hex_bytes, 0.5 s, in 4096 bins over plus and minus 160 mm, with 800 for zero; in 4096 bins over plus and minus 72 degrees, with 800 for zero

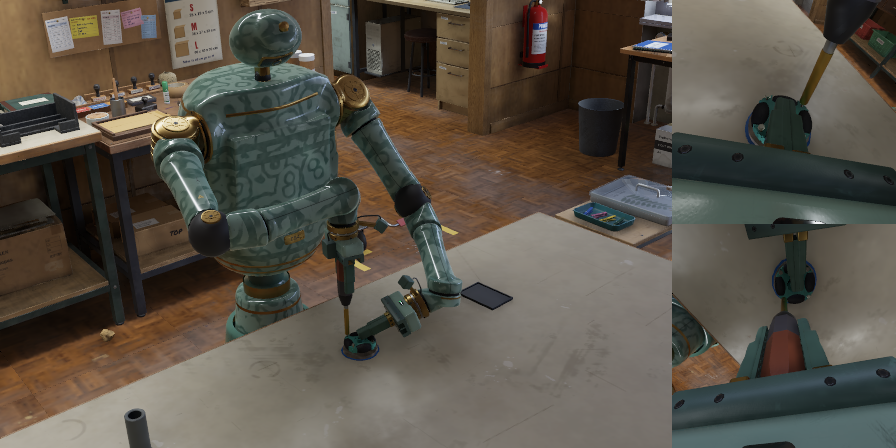R -18 873 1603, 0 100 0, 39 0 -92, 31. L 17 992 1587, -90 33 -27, -28 1 96, 0. Base. Camera 1797, -2 41 91, 100 4 0

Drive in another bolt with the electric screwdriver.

8007F98197FC7FA7FFCE2800800800800800800FF5800800800
